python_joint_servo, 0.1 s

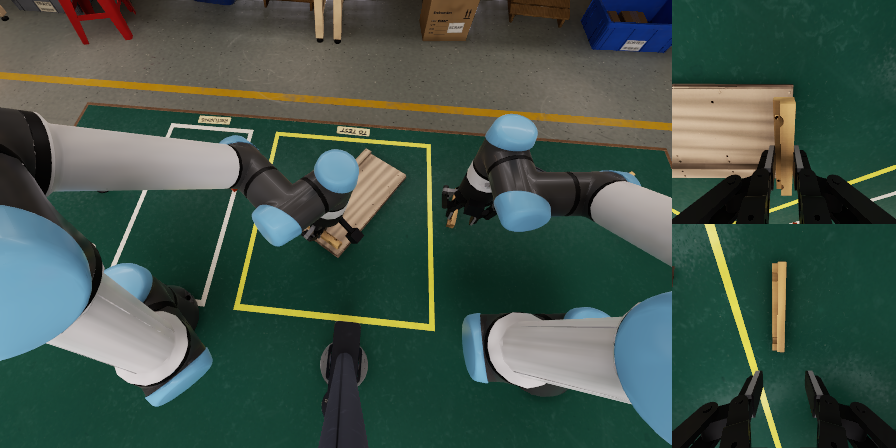R joints 7 -12 141 129 90 18, 360 -251 90, -1 0 -100, -21 -98 0, 47. L joints 42 4 131 133 100 -80, 296 85 72, 10 15 -98, -85 53 0, 17. Camera -96 7 845, 47 5 -88, 11 -99 0
right.servo_j([0.114, -0.203, 2.463, 2.258, 1.572, 0.321])
right.gripper.move(0.047)
left.servo_j([0.730, 0.066, 2.284, 2.316, 1.747, -1.397])
left.gripper.move(0.017)

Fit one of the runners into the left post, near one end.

left.servo_j([0.728, 0.076, 2.287, 2.332, 1.744, -1.398])
left.gripper.move(0.009)
